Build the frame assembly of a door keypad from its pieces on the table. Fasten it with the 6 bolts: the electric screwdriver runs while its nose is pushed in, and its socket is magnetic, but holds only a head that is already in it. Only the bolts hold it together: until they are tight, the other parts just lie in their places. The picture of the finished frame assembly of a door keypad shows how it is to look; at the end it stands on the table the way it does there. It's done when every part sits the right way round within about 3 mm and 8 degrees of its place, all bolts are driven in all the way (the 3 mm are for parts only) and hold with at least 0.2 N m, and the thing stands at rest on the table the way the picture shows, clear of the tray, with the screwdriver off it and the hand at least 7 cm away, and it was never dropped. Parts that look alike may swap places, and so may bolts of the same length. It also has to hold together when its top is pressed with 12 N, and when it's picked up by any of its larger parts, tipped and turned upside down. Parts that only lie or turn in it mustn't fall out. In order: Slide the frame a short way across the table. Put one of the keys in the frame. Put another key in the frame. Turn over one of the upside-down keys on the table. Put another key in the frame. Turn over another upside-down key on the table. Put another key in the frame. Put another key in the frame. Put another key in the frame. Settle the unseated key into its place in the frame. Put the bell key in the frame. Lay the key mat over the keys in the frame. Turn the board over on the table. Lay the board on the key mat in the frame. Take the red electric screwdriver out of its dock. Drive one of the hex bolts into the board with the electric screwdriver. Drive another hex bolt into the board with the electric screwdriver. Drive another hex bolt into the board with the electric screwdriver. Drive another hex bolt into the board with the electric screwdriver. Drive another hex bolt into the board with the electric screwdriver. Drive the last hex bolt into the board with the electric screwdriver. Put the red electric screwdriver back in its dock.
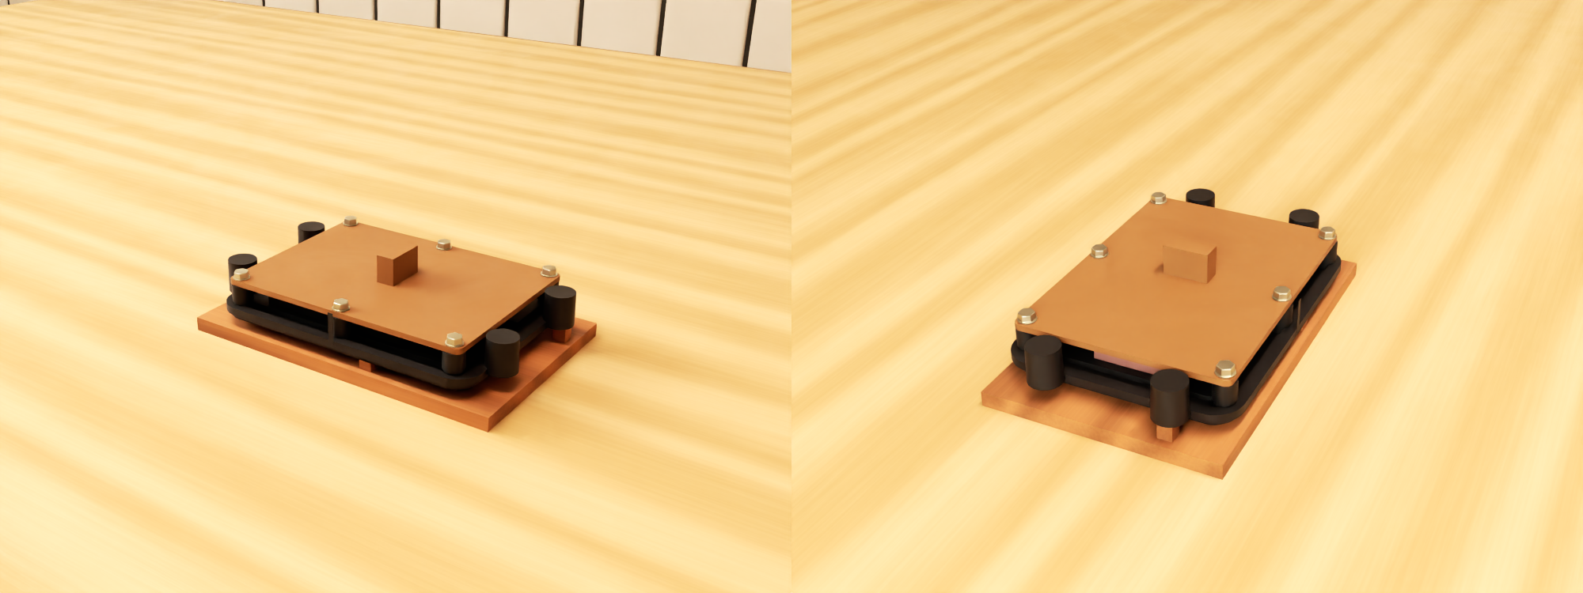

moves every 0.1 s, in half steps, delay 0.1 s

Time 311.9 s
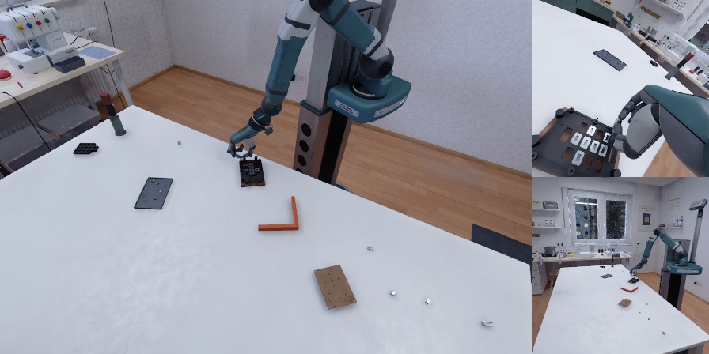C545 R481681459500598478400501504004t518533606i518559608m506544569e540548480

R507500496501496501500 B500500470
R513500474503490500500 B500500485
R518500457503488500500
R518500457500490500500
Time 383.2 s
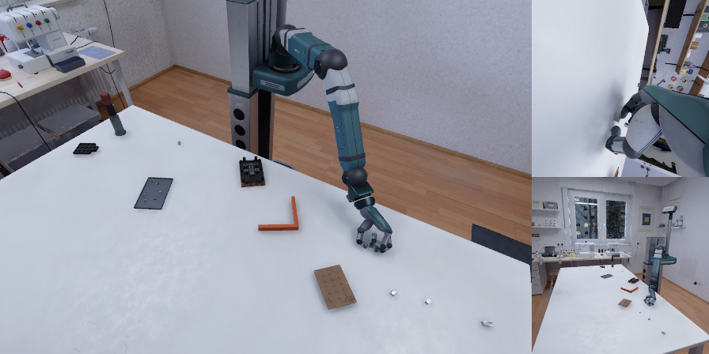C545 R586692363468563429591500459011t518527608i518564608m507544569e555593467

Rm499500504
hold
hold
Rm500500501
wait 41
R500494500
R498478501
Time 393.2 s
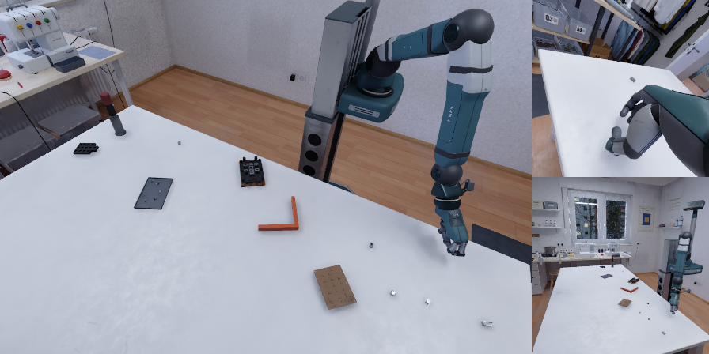C545 R646687363513599500504500400013t518527606i518567608m506543574e627555429

B532500500
B524500500
B515500500
hold
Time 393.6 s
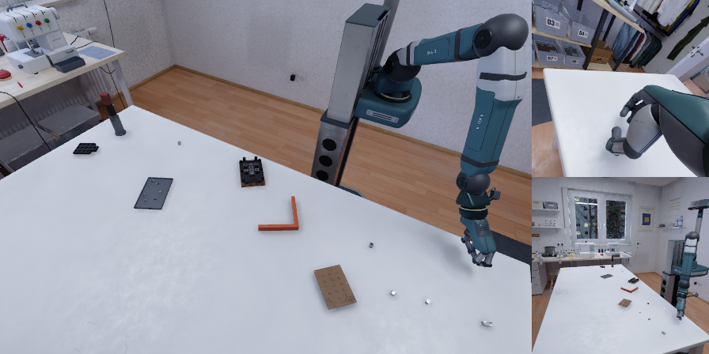C545 R659687356513599500504500400013t518527606i518567608m506543574e640555422

R496498500 B500500494
R483498496500504500500 B499500482
R466500490500508500500 B500500467
R451500486500510500500 B500500455
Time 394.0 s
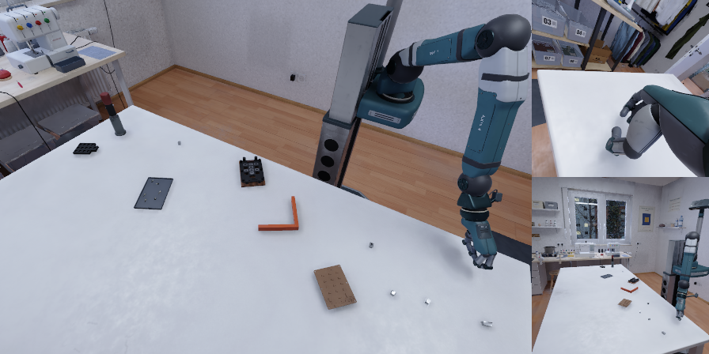C545 R656686354513599500501500400013t518527606i518567608m506543574e639555420

R444500488500510500500 B500500446
R447500493500510500500 B500500437
R456500495500508500500 B500500431
R461500498500508500500 B500500427
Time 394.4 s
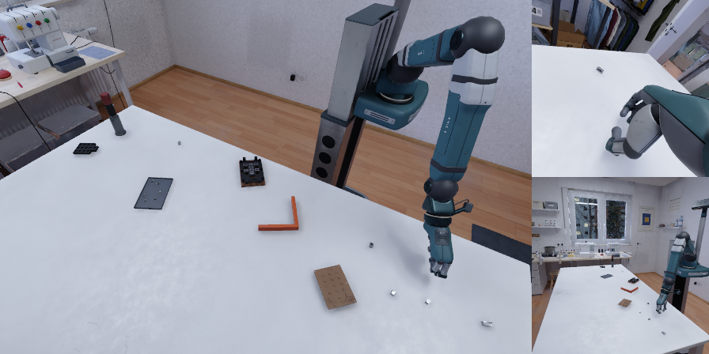C545 R621687348512599497477500403013t518527606i518567608m506543574e620556417

R470498502 B500500425
R481498502500502500500 B500500426
R494500500 B500500429
R507500499 B500500435
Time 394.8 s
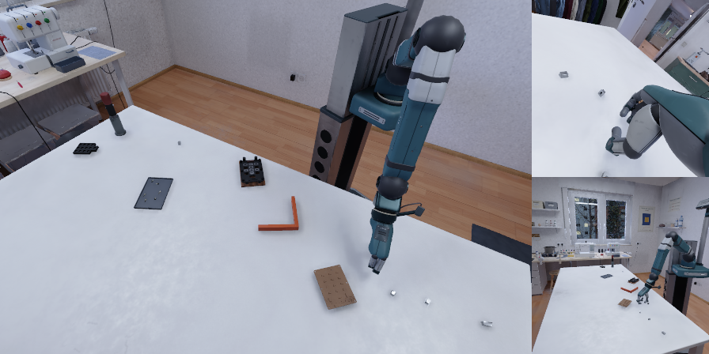C545 R581686351511599494452500412013t518527606i518567608m506543574e599556419

R517500496500496500500 B500500443
R528500492499494502500 B500500454
R537500488500492500500 B500500465
R545500485500490500500 B500500477
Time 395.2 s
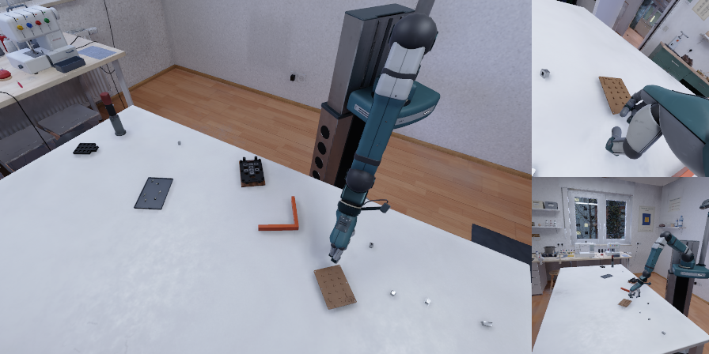C545 R559686357510599492439500420013t518527606i518567608m506543574e587556421

R551500481500490500500 B500500490
R552500481500490500500
R546500484500492500500
R530500491500494500500
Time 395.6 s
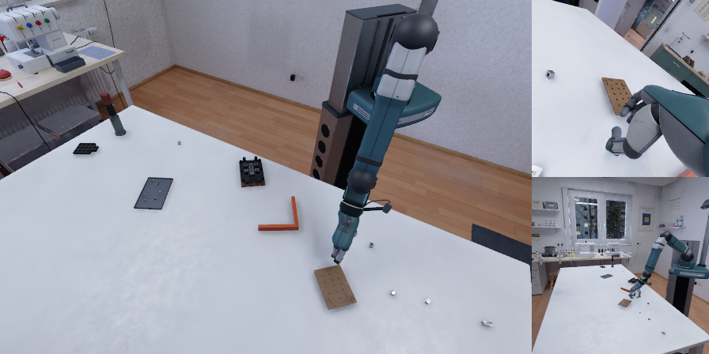C545 R564687356510599493442500418013t518527606i518567608m506543574e589556420

R515500495
hold
hold
hold
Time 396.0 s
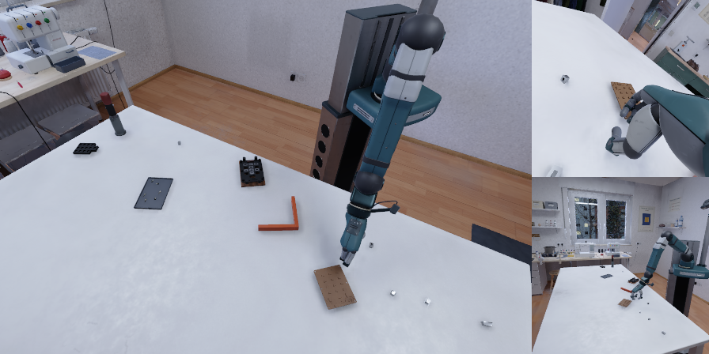C545 R568687355511599493445500417013t518527606i518567608m506543574e591555419

hold
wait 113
R505500503500500500500
R519504515498500499500
R538506526498500496500
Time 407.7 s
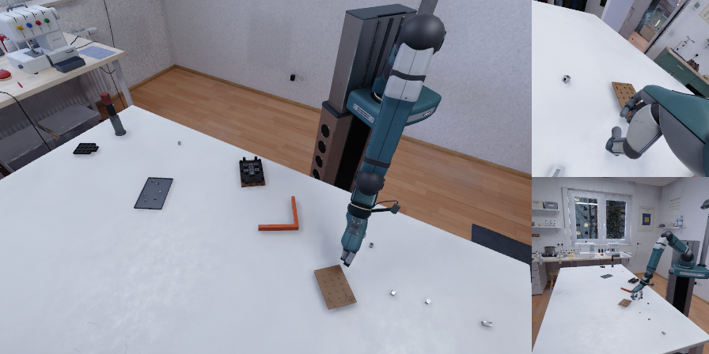C545 R569687355511599493445500417013t518527606i518567608m506543574e591555419

R553510536498500496500
R560514541496498495500
R559512538496498495500
R554510535
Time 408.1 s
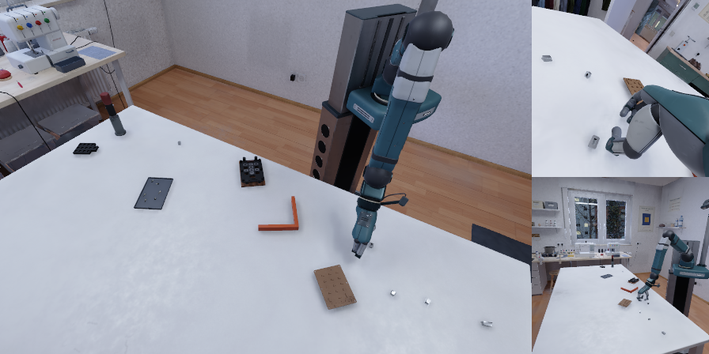C545 R580689363514599490445500416013t518527606i518567608m506543574e594554419

R544506528498498496500
R530504519
R518502509499500497500
hold
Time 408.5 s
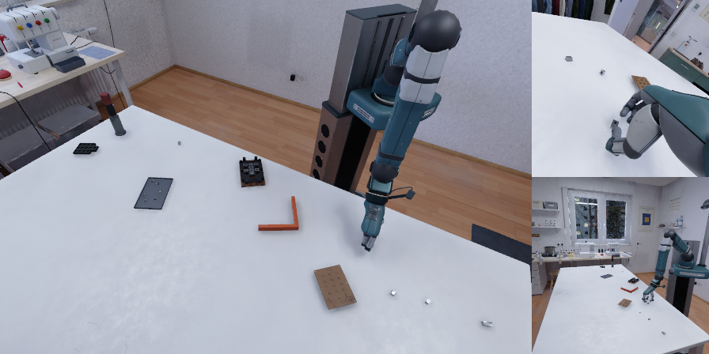C545 R588690369516598489446499416013t518527606i518567608m506543574e598553418

hold
R500500500
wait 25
R498504496
R497512493
R496514495
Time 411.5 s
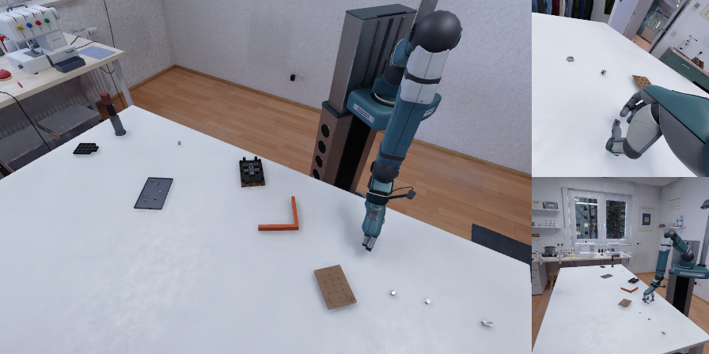C545 R589691368517598489446500416013t518527606i518567608m506543574e598554418

R498512499
hold
R502502501
hold
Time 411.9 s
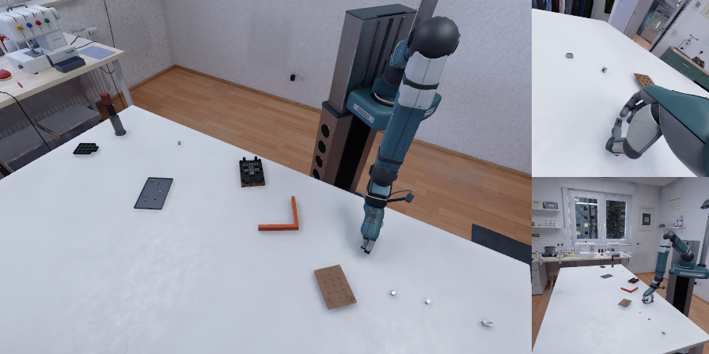C545 R588693368516598489446500416013t518527606i518567608m506543574e598556416

R500500500
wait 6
R500502500
hold
hold
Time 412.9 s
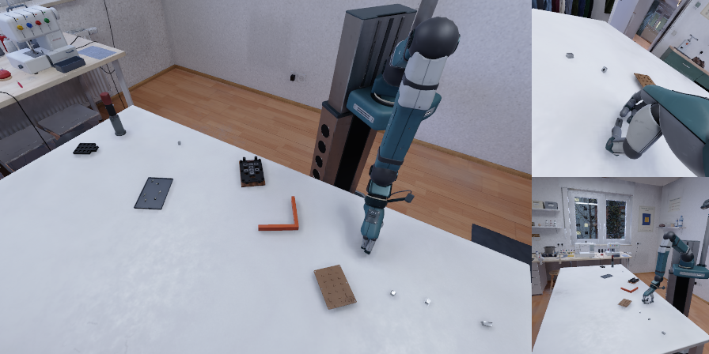C545 R588693368517598489446500416013t518527606i518567608m506543574e598556416

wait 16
Rt500505500i500495500
hold
Ri500495500
Rt500502500i501495500
Ri501495500
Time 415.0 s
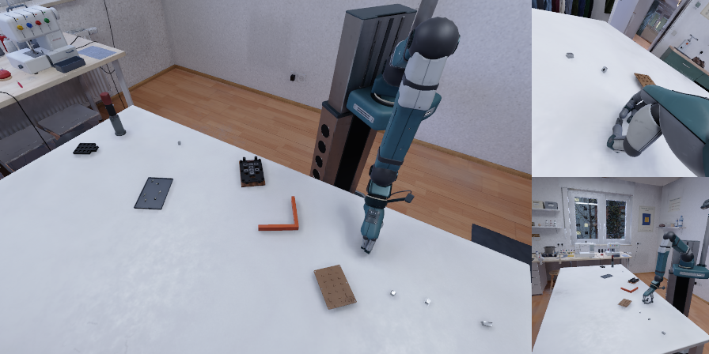C545 R588693368517598489446500416007t518531606i518563608m506543574e598556416

Rt500501500i501494500
Rt500498500i500499499
Rt500500499i500499498m500500498
Rm500500497
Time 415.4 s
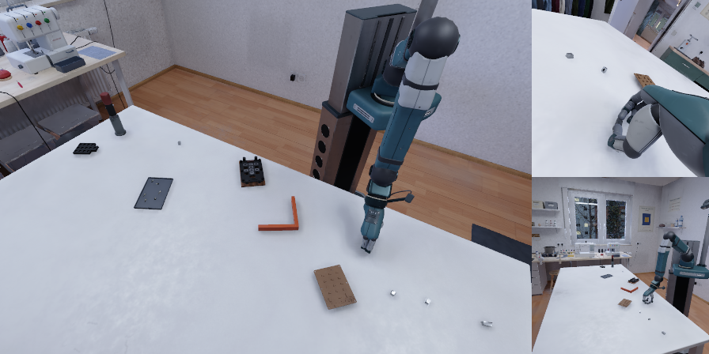C545 R588693368516598489446500416005t517531607i519559609m506543574e598556416

Rt500503499i500497499m500500497
Rm500500497
Rm500500497
hold
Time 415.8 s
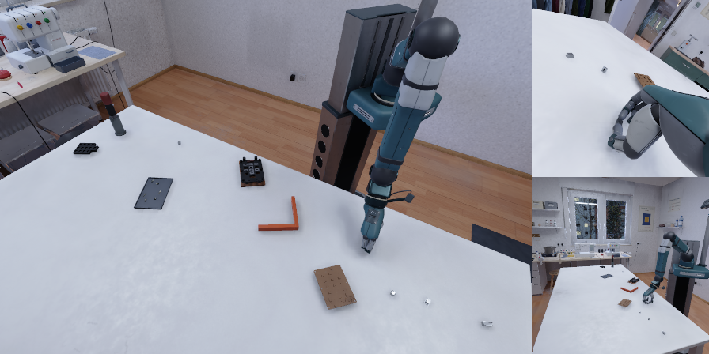C545 R588693368516598489446500416004t518532606i518559608m506543571e598556416

hold
hold
hold
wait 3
R500490500
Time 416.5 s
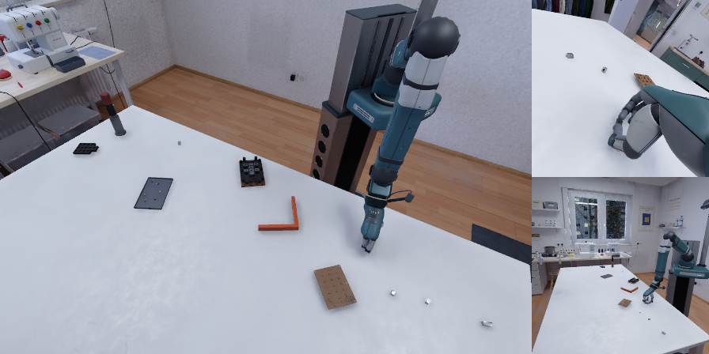C545 R588693368516598489446500416004t518532606i518559608m506543569e598556416

R499474502
R494458506505496503500
R485452512510492506500
R474460514515486510500
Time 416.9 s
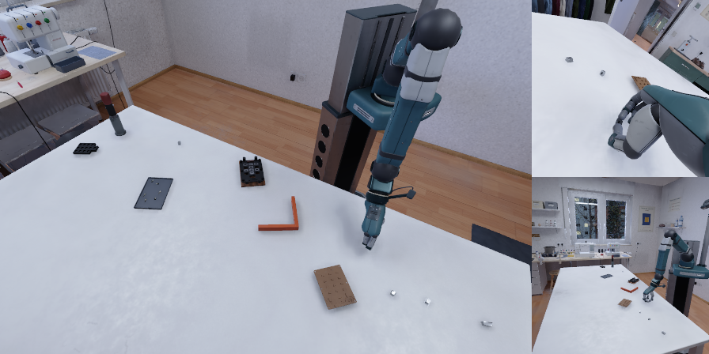C545 R588688368516598491447500415003t518533607i518559608m506543569e598551420

R461474516520482513500
R453486515524478515500
R448494514525476513500
R447498516524476511500
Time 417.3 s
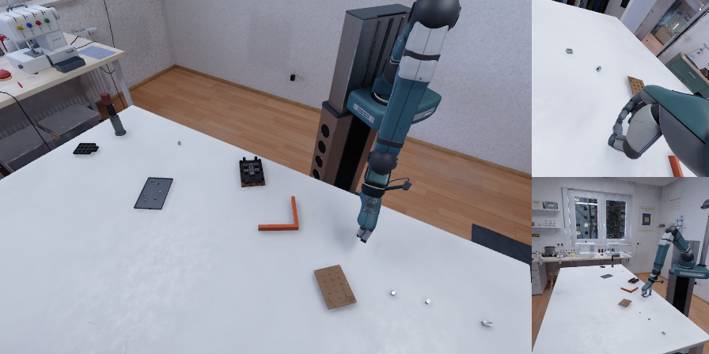C545 R580682372507600506458508410003t518533607i518559608m506543569e597545426

R449502517524476511500
R449502520522474510500
R449500520523474508500i501497499
R449500520523474505500
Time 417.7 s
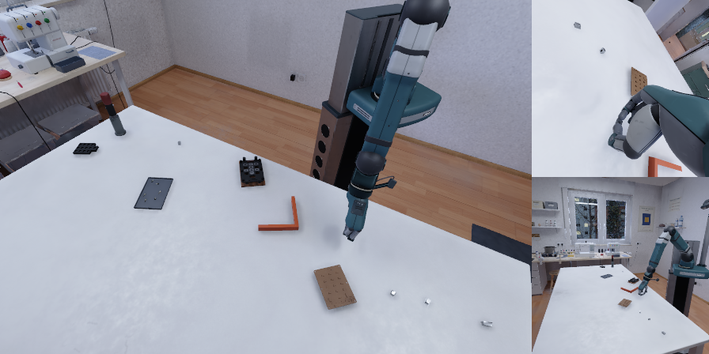C545 R568682377496597524474522406003t518533607i518559608m506543569e592545428

R448502521523472505500
R449500524521472504500
R452498526521472501500
R452498526522470500500
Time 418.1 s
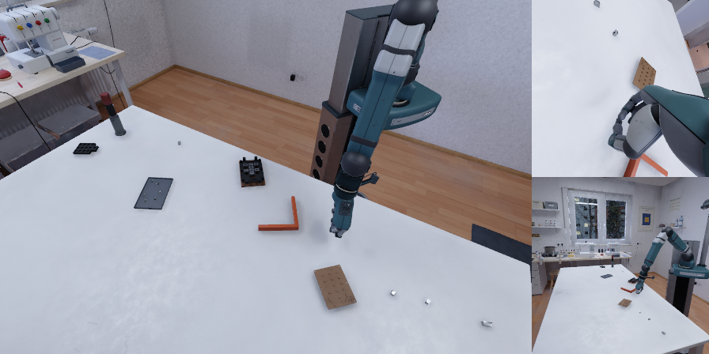C545 R557682382486592538493537407003t518533607i519559608m506543569e587547429

R451500528520470499500
R451500528518470497500
R453500529518470495500
R456500531519470493500t500501499
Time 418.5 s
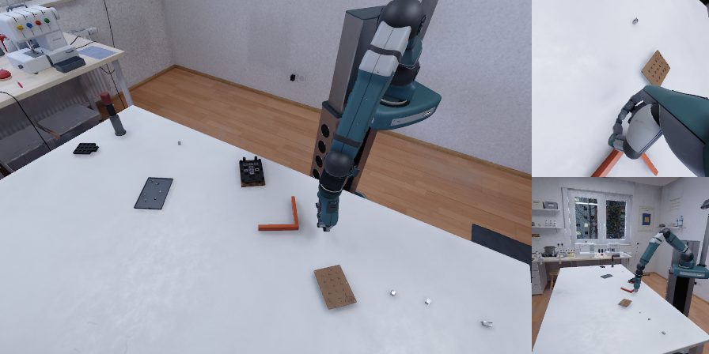C545 R547681388477585547514551415003t518533607i519559608m506543569e581550430

R457502534517470492500
R457502537515470491500
R459500538514470490500
R459500538512468489500i500497498
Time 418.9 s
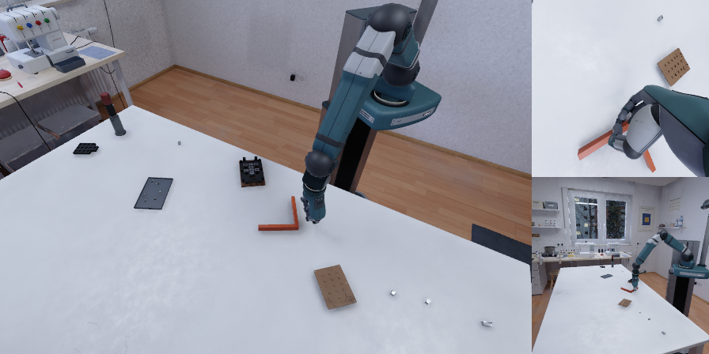C545 R537682396471581552536559428003t518533607i519559608m506543569e575554431

R462500537511468486500
R462500537511470486500
R462500540510470485500
R464500541509470482500
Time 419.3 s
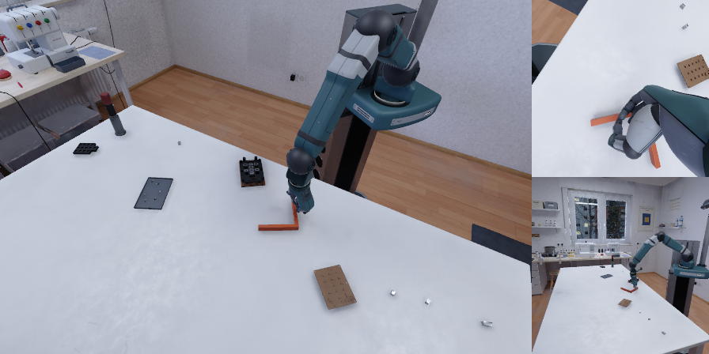C545 R528681404466579551557560445003t518533607i518558608m506543569e568558433

R464498541507472481500
R466500542506472480500
R467500541504472479500
R469500542501472479500
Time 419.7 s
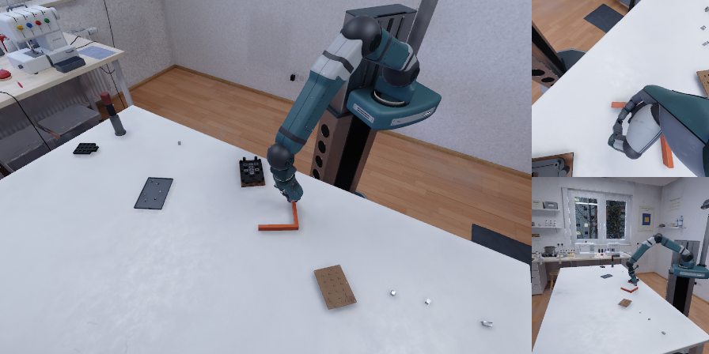C545 R519681414467581547576553463003t518533607i518558608m506543569e562562437

R471500545500472478500
R473500547499474476500
R474500545496474476500
R473502547495476475500
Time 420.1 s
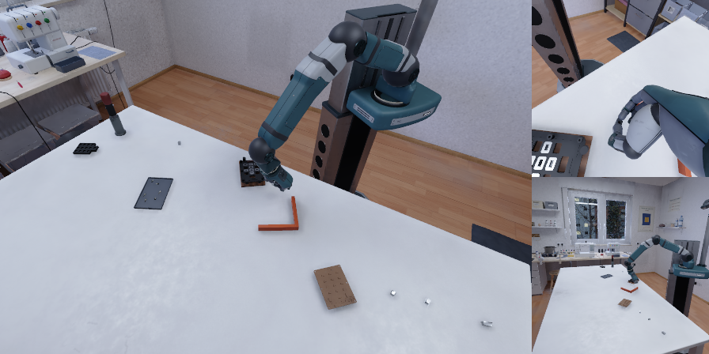C545 R513682424472587541590538481003t518533607i518558608m506543569e555567442

R471500548495478475500
R474500548492478476500
R477500547490478475500
R480498542489480476500
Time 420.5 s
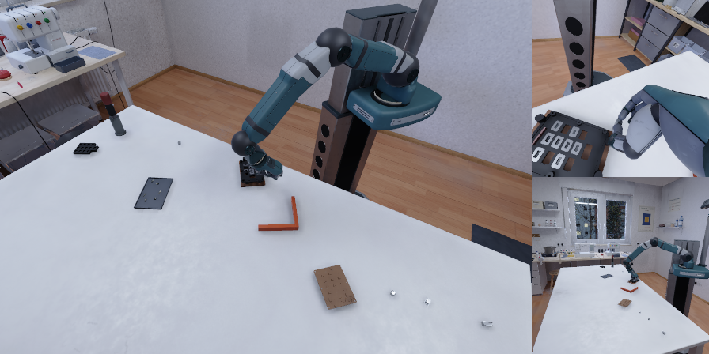C545 R507682435482593531598520496003t518533607i518558608m506543569e549572448

R483498537490484479500
R487498532490488482500
R491500530491490485500
R494498517494494491500
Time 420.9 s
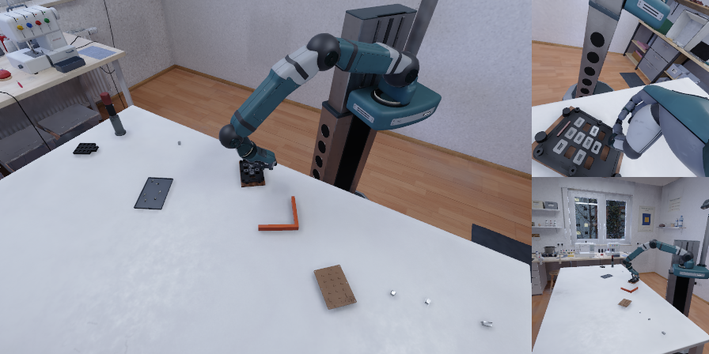C545 R503682444495597522600503508003t518533607i518558608m506543569e544578453

R498500506
hold
hold
hold
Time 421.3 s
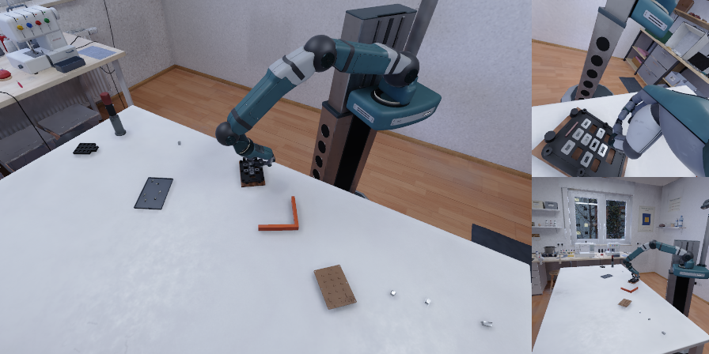C545 R502682446498598519599500511003t518533607i518558608m506543569e543579455

hold
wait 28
Rt499501499
hold
hold
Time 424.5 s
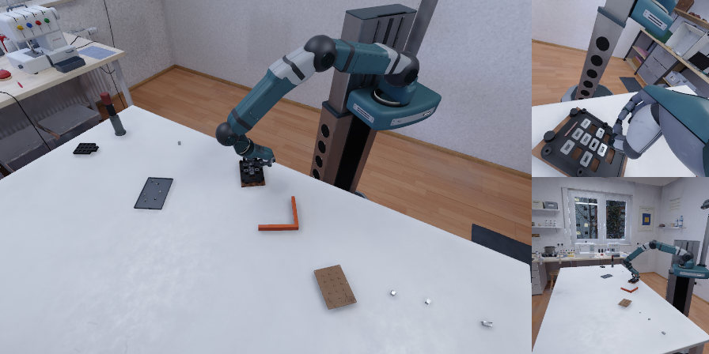C545 R502682446498598519599500511003t517533607i518558608m506543569e543579455

hold
R497500501t500501499
R480502509500502500500
R461504516498504499500
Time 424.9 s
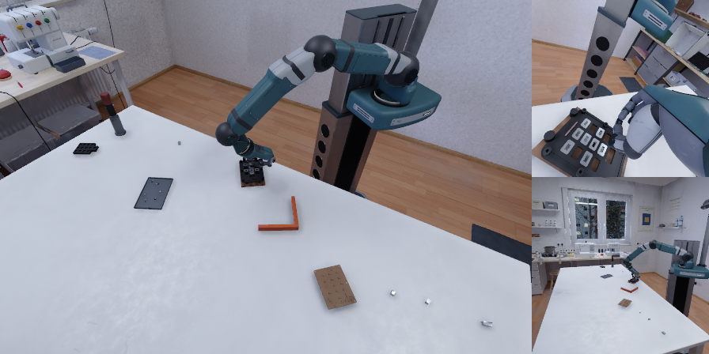C545 R502682446498598519599500511003t517533607i518558608m506543569e543580455

R451506521500506500500
R448508521500508500500
R455510519500508500500
R467514514
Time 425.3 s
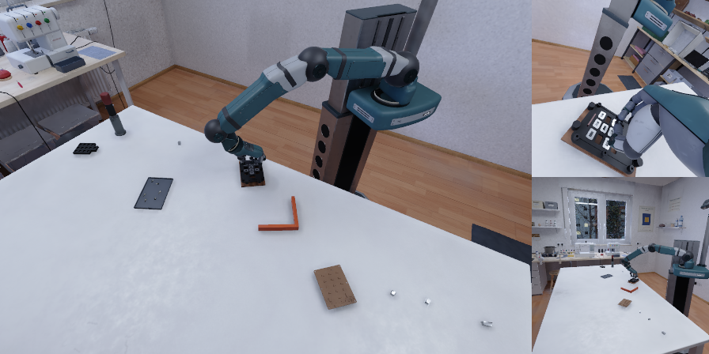C545 R492683451500598519600499506003t517533607i518558608m506543569e539590459

R482520505499502502500
R494522501
R500514500
R501506498
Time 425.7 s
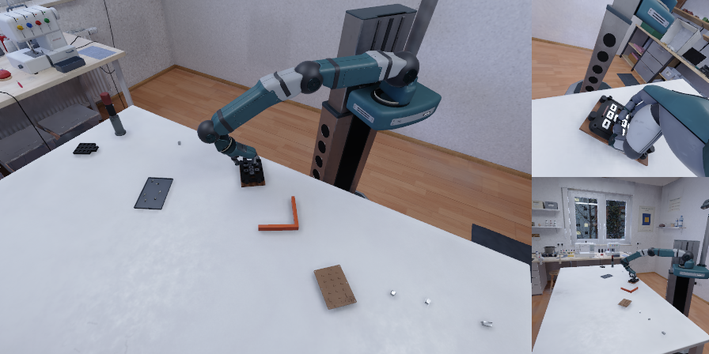C545 R488687453500598518600499504003t517533607i518558608m506543569e538600461

hold
hold
hold
hold
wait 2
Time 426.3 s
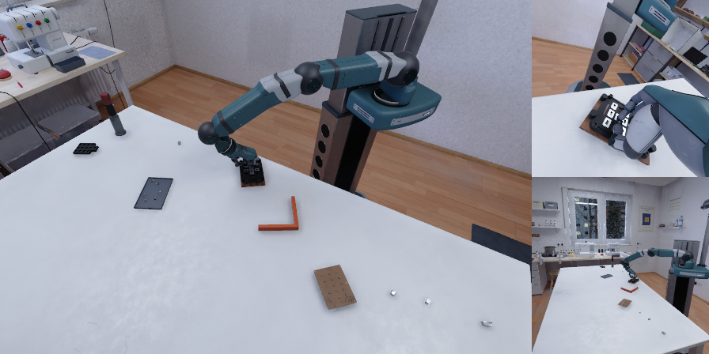C545 R488688452500598518600500504003t517533607i518558608m506543569e538601461

hold
hold
Ri500497499
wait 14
R499500502497498501500
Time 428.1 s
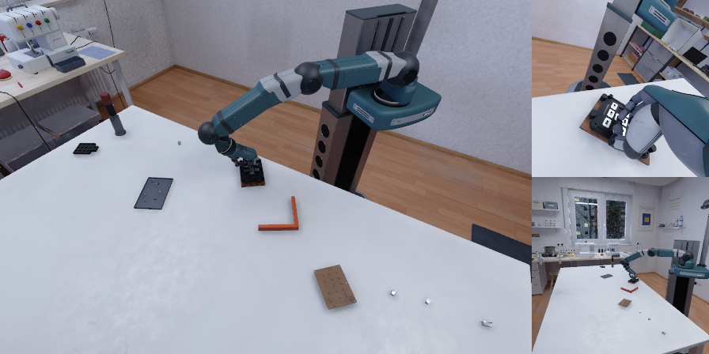C545 R488688452500598518600500504003t517533607i518558608m506543569e538601461

R499502502497496501500
R499504502
R499506502
R500506500500500500500
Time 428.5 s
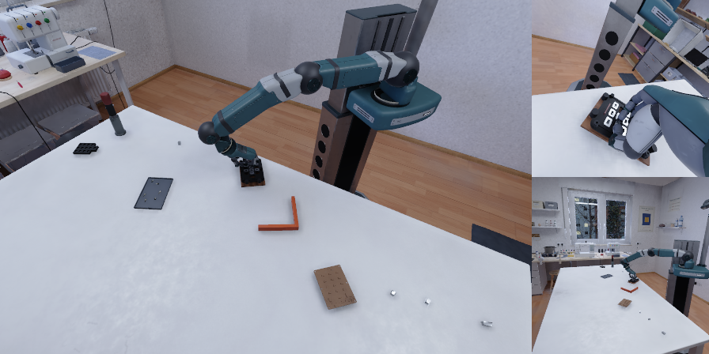C545 R487688453499599517600500505003t517533607i518558608m506543569e538601461

hold
R498502499
hold
hold
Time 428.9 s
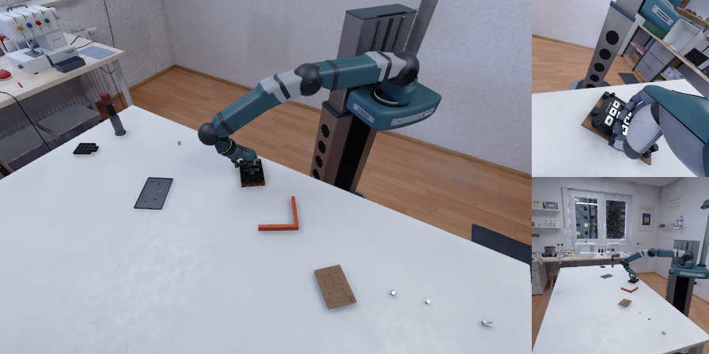C545 R487689453499599517600500505003t517533607i518558608m506543569e538602461

hold
R502500501
hold
hold
hold
